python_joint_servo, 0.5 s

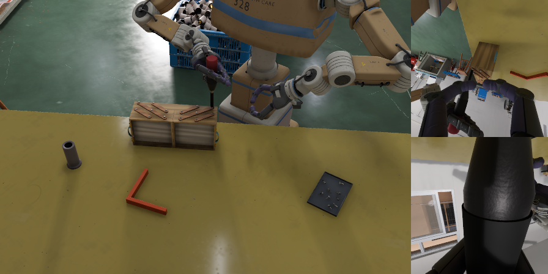R joints 52 25 -84 114 19 -31 -40, 451 63 1051, 64 77 -2, -76 64 6, 0, tips 0 24 143, 0 31 158. L joints 57 57 -56 117 -56 7 -1, 378 146 953, 15 -75 -64, 84 44 -32, 10, tips 0 13 130, 0 -13 131. Torso joints 497. Base. Camera 1282 576 1781, -60 -39 -70, -56 83 1
right.servo_j([0.906, 0.440, -1.458, 1.992, 0.337, -0.538, -0.698])
right.gripper.move(0.000)
right.move_thumb(0.000, 0.024, 0.143)
right.move_index(0.000, 0.031, 0.158)
left.servo_j([0.988, 0.987, -0.975, 2.034, -0.985, 0.127, -0.023])
left.gripper.move(0.010)
left.move_thumb(0.000, 0.013, 0.130)
left.move_index(0.000, -0.013, 0.131)
torso.move(0.497)
base.move(0.000, 0.000, 0.000)

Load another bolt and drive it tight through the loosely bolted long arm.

right.servo_j([1.047, 0.428, -1.349, 1.838, -0.100, -0.526, -0.132])
right.move_thumb(0.005, 0.061, 0.104)
right.move_index(-0.005, -0.031, 0.136)
left.servo_j([1.056, 1.044, -0.999, 1.892, -1.263, 0.105, 0.547])
left.gripper.move(0.005)
left.move_thumb(0.000, 0.011, 0.129)
left.move_index(0.000, -0.010, 0.129)
